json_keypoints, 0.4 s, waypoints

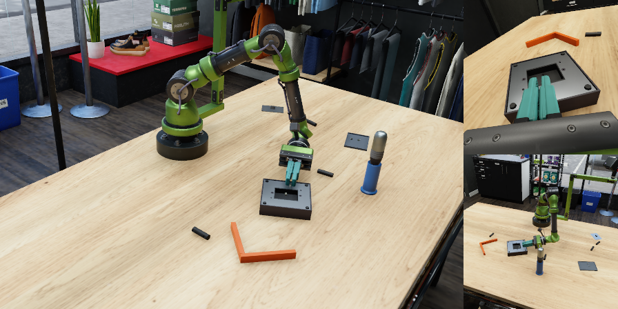R 411 1 47, 39 -89 -23, -92 -40 0, 6. Camera 931 -1023 732, -51 72 -48, 80 60 5
{"arm": {"points": [364.7, 107.8, 75.3, 423.0, 5.8, 47.3, 399.0, -4.5, 47.3]}}

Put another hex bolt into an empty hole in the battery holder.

{"arm": {"points": [410.5, 105.5, 154.2, 426.5, -4.6, 108.0, 406.4, -5.6, 107.7]}}
